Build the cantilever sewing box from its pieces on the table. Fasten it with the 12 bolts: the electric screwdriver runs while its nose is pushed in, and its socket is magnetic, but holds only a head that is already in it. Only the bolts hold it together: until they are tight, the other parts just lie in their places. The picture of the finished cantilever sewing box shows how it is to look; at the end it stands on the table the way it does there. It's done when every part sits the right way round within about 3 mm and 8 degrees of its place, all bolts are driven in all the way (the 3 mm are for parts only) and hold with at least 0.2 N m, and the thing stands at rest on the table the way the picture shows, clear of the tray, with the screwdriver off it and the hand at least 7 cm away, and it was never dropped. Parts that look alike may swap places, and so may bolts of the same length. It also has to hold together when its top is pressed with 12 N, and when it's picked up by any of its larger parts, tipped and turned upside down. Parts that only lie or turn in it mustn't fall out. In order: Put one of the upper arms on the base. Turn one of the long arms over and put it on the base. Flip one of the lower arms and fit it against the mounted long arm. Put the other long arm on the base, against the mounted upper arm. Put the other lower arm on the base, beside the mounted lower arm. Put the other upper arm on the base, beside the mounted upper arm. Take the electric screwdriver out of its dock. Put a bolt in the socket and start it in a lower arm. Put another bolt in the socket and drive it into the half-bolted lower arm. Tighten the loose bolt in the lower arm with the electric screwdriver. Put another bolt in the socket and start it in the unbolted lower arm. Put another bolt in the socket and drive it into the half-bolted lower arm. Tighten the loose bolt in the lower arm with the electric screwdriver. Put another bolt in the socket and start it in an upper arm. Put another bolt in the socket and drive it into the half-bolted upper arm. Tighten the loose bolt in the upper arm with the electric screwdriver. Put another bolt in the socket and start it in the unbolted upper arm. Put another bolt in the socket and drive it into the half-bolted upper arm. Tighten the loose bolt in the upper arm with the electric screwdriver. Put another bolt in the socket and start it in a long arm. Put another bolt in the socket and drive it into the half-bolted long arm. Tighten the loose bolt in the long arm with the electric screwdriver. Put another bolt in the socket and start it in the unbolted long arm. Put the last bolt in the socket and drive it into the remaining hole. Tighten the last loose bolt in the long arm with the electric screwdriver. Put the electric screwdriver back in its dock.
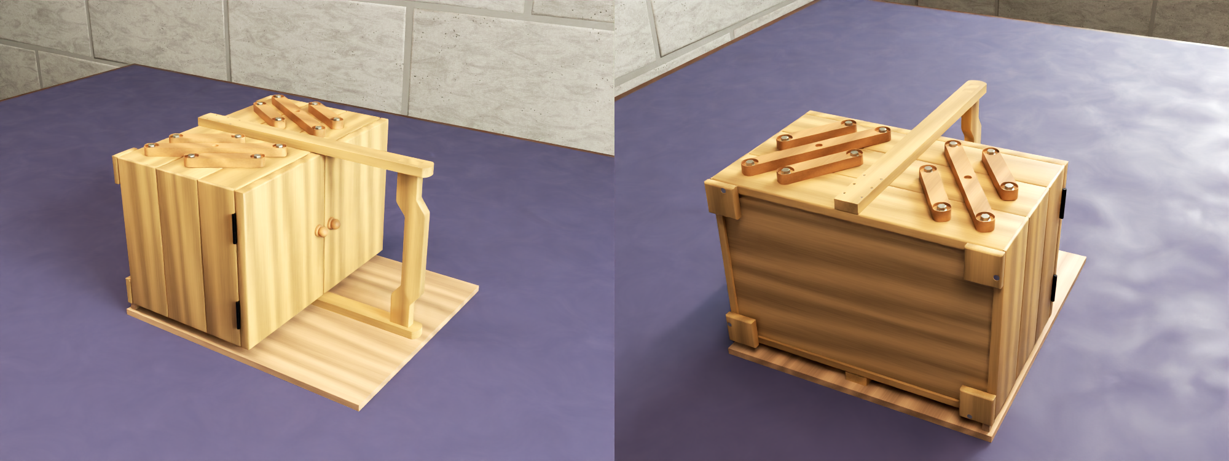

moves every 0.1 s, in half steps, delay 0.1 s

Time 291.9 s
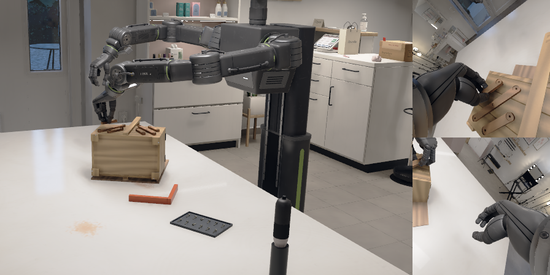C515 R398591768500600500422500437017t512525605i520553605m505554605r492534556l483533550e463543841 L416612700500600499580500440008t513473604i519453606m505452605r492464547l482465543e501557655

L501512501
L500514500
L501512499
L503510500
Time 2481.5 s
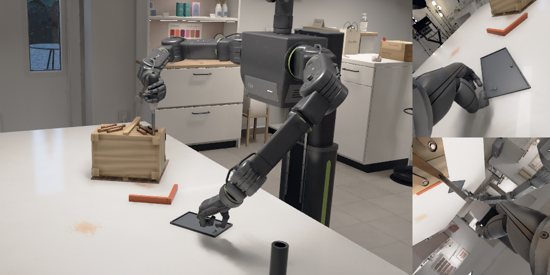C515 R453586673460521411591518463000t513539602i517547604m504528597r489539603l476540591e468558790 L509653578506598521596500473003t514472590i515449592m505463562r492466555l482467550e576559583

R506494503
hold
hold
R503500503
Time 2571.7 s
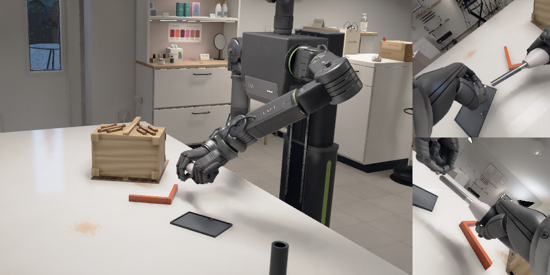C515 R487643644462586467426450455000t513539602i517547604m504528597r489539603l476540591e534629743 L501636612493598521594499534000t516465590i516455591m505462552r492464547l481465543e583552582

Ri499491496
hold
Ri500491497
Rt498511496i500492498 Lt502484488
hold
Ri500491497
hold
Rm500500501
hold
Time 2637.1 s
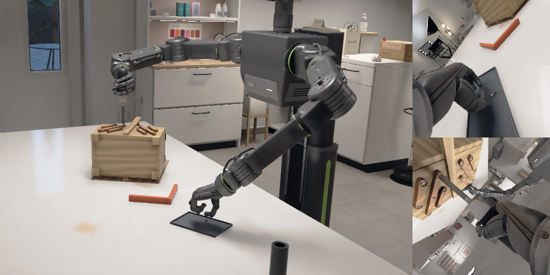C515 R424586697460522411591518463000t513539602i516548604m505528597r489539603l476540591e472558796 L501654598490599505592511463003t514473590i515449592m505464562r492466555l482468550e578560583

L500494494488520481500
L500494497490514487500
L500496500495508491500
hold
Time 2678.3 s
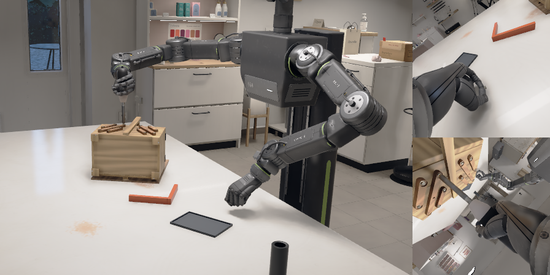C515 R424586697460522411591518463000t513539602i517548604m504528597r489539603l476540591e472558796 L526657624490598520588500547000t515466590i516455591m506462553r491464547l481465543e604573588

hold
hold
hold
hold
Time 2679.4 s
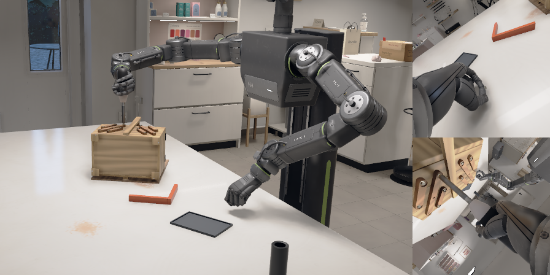C515 R424586697460522411591518463000t513539602i517548604m504528597r489539603l476540591e472558796 L526656624490597520588500547000t515466590i516456591m506462553r491464547l481465543e604573588

R504484499 L480482491
R512480492499504496500 L469472485
R519478485497506491500 L462464481
R530476474495510486500 L454458478
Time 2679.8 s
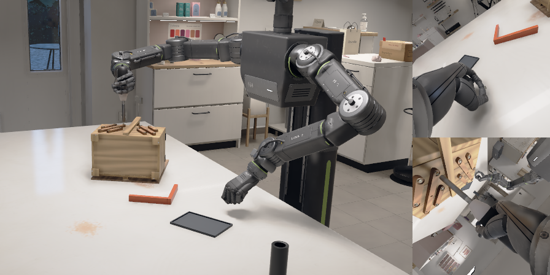C515 R425584696459522412591517462000t513539602i517548604m504528597r489539603l476540591e472558797 L522653623490598520588500547000t515466590i516456591m506462553r491464547l481465543e602572587

R542476466493514481500 L448454475
R554476452492518474500 L443450472
R564478442490522469500 L441448470
R573480434487524466500 L443450472
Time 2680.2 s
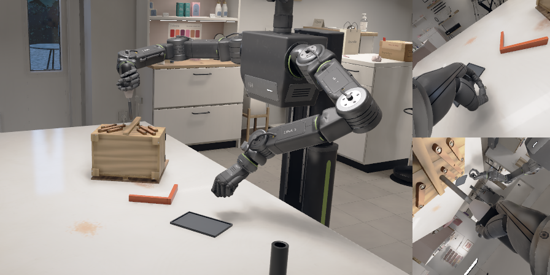C515 R431581690454524414589505454000t513539602i517548604m504528597r489539603l476540591e473558798 L514646618490598520588499547000t515466590i516456591m506462553r491464547l481465543e598570586

R578482429485528464500 L448454475
R581482426485528461500 L455460479
R583480424485528461500 L462464481
R584480426485528461500 L471472486
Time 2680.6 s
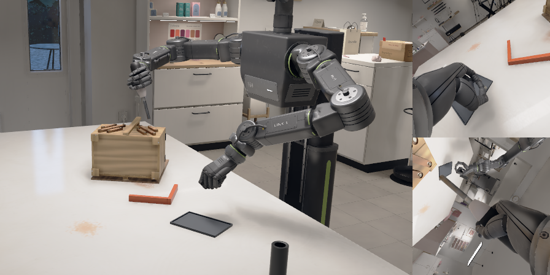C515 R443578679447527420579484441000t513539602i517548604m504528597r489539603l476540591e471559796 L505639614490598520588500547000t515466590i516456591m506462553r491464547l481465543e594569585

R583482427485528461500 L480480491
R578490431485528461500 L490488495e489492497
R574500436485528461500e478566436
R567514442485528461500
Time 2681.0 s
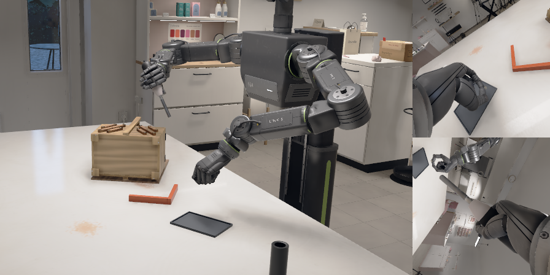C515 R455576667441534427563463432000t513539602i517548604m504528597r489539603l476540591e467565787 L502636612490597520588500547000t515466590i516456591m506462553r491464547l481465543e593568585

R559530449485528461500 Lt501495497
R551548458485530461500
R542564466485530461500
R535580473485530461500e540616449
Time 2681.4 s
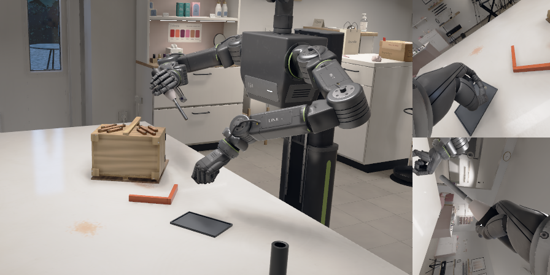C515 R464582658438541434542446427000t513539602i517548604m504528597r489539603l476540591e468582777 L502636612490597520588500547000t515466590i516456591m506462553r491464547l481465543e593568585

R530590477485530461500
R526596478484530463500
R525600479484530463500e573606461
R525600479485528461500
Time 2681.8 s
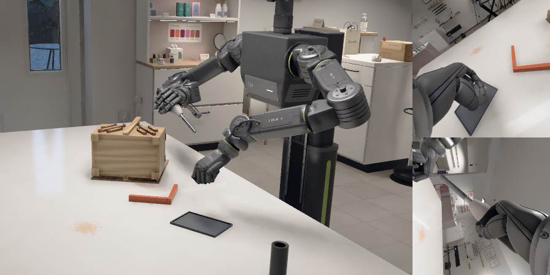C515 R468597654437550440516433427000t513539602i517548604m504528597r489539603l476540591e478600770 L502636612490597520588500547000t515466590i516456591m506462553r491464547l481465543e593568585

R523600481485528461500
R523600481485528461500
R522600482485530461500e587574461
R522600482487530463500 Li500504497
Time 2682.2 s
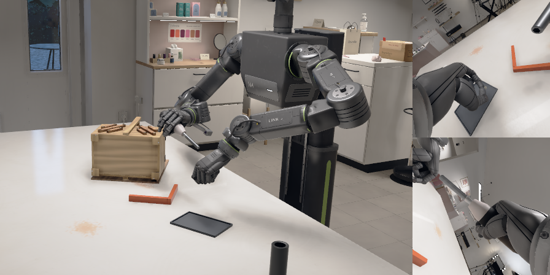C515 R472614651440558445490426433000t513539602i517548604m504528597r489539603l476540591e491614764 L502636612490597520588500547000t515466590i516456591m506462553r491464547l481465543e592568585

R523600481487528463500
R522594479488526464500
R523586478488524467500e569534457
R523570475489520471500
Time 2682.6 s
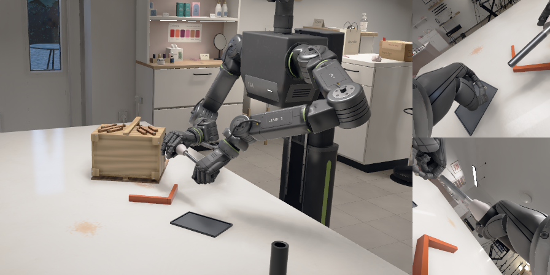C515 R475630647445566450464427442000t513539602i517548604m504528597r489539603l476540591e505622758 L502636612490597520588500547000t515466590i516455591m506462553r491464547l481465543e592568585

R523556475492518477500
R520538475495512483500
R518524478497508489500 L500498503
R513512482
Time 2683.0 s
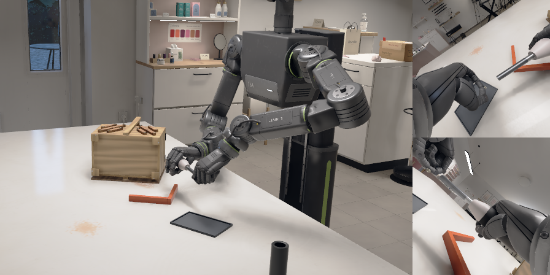C515 R478640643448571452450429450000t513539602i517548604m504528597r489539603l476540591e511625751 L502636612490597520588500547000t515466590i516455591m506462553r491464547l481465543e592568585

R510506488
R507500493
hold
hold
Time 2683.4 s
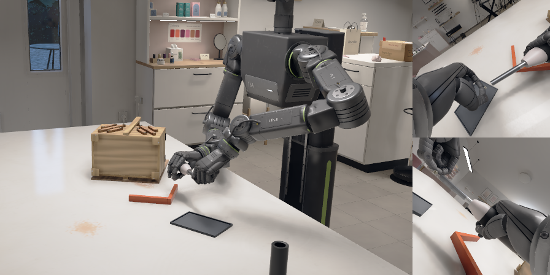C515 R480641640449572452449430450000t513539602i517548604m504528597r489539603l476540591e513625749 L502636612490597520588500547000t515466590i516455591m506462553r491464547l481465543e592568585

hold
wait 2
Lt500494496i501506497
Lt501488492i502510493m500501501r500500501
Lt502484488i503515489
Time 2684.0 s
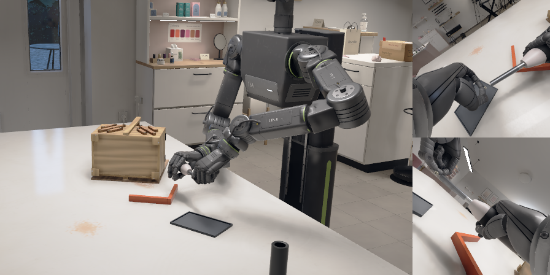C515 R480641640449572452449430450000t513539602i517548604m504528597r489539603l476540591e513625749 L502636612490597520588500547000t515466590i516455591m506462553r491464547l481465543e592568585

hold
Lt502483488i503515489m500500499
Lr500500499
hold
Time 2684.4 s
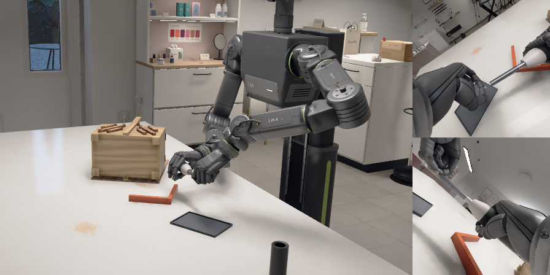C515 R480641640449572452449430450000t513539602i517548604m504528597r489539603l476540591e513625749 L502636612490597520588500547000t515466590i516456591m506463553r491464548l481465543e592568585

Lt503483488
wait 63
Rl500499500
hold
hold
Lt503483487
Rl501498499
hold
hold
Rm500499499
hold
hold
hold
hold
hold
hold
hold
hold
hold
hold
hold
hold
Rl500499500
R501498501
R504498496
R506498492
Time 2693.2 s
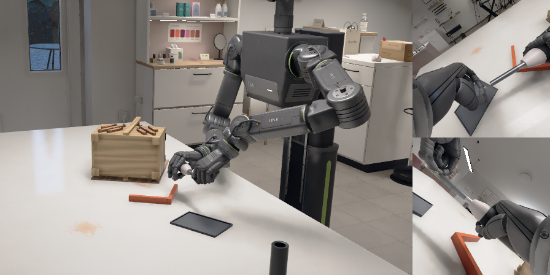C515 R480641640449572452449430450000t513539602i517548604m504528597r489539603l476540591e513625749 L502636612490597520588500547000t515466590i516455591m506463553r492464547l481465543e592568585

R506498492
R506496495
hold
Rl501498499
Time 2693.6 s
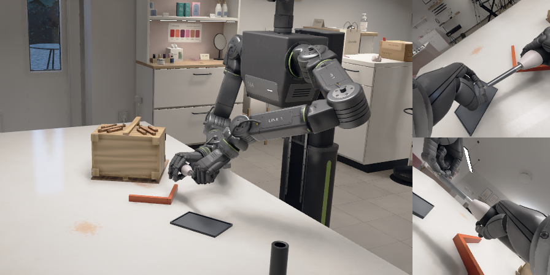C515 R481641638449572452449430450000t513539602i517548604m504528597r489539603l476540592e513625747 L502636612490597520588500547000t515466590i516455591m506463553r492464547l481465543e592568585

hold
hold
hold
hold
Rl500499500
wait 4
Li503515490
hold
Rt497511495
hold
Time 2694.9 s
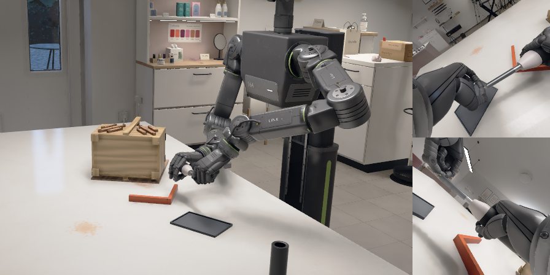C515 R481641638449572452449430450000t513539602i517547604m504528597r489539603l476540591e513625747 L502636612490597520588500547000t515466590i516456591m506463553r492464547l481465543e592568585

Rl501498499 Li503515489
hold
hold
hold
Rt498511496
hold
hold
hold
Rl500499500
Rt498512495
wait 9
R501498501
R503498500
R506498497
R504498496
R506498495
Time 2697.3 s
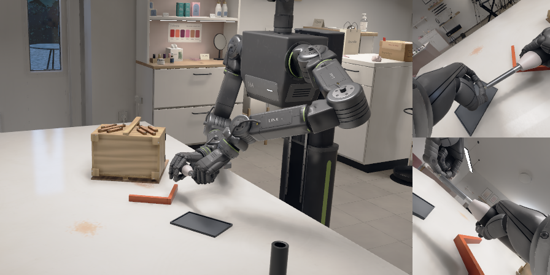C515 R481641638449572452449430450000t513539602i517547604m504528597r489539603l476540591e514625747 L502636612490597520588500547000t515466590i516456591m506463553r492464547l481465543e592568585

R504498496
R506498495
R506498495
R506496495
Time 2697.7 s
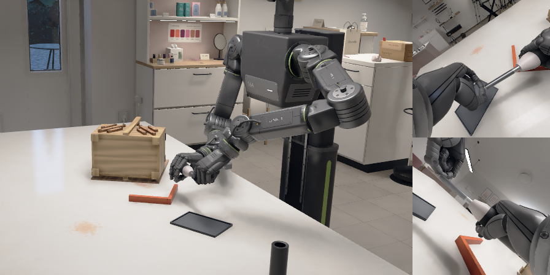C515 R481642637449571452449430450000t513539602i517547604m504528597r489539603l476540591e514625746 L502636612490598520588500547000t515466590i516456591m506463553r492464547l481465543e593568585

R506496495
R506496497
hold
hold
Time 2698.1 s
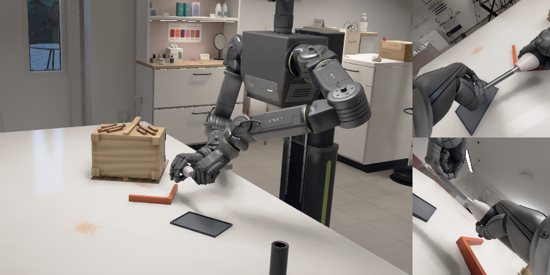C515 R482642636449571452449430450000t513539602i517547604m504528597r489539603l476540591e514625745 L502636612490597520588500547000t514466590i516455591m506463553r492464547l481465543e593568585

R501498501500502500500i500491497
hold
R501498504
hold
hold
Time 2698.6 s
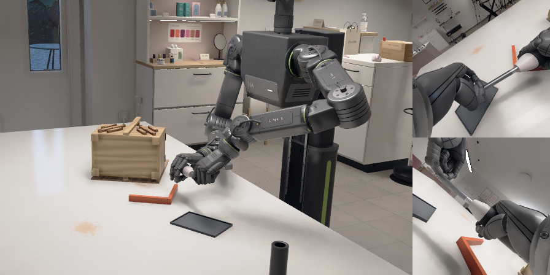C515 R482642636449571452448430451000t513539602i517547604m504528597r489539603l476540591e514625745 L502636612490597520588500547000t514466590i516455591m506463553r492464547l481465543e592568585

hold
hold
hold
hold
Rt498511496
hold
hold
Rt498512495
hold
Rl502499500
hold
hold
hold
hold
hold
hold
hold
Rt498511496
Lt504483486
hold
Li503515490
Rt498512495
hold
hold
hold
hold
hold
Rl502498499 Lt505483486
Rt498511496
hold
hold
Rl501499499
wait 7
Rl500500501
hold
Rl500499500
Rm500500501
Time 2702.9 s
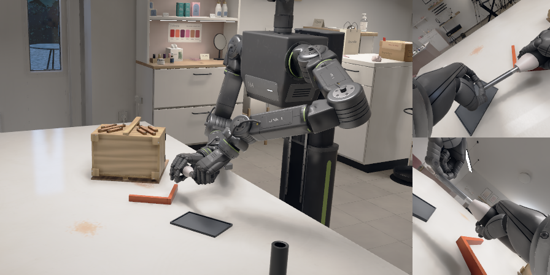C515 R482642636449571452448430451000t513538602i517547604m504528597r489539603l476539591e514625745 L502636612490597520588500547000t515466590i516455592m506463553r492464547l481465543e592568585

hold
hold
Rm500500499
Rl501498499
hold
hold
hold
Rl500499500
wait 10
Rl501498499
hold
hold
Lt504485489i502512492
Rl500499500 Lt502494496i501505497
Lt500501500i499500500
Li500499500
Lt500502500i500498500
R501496501 Lt500503500i500497500
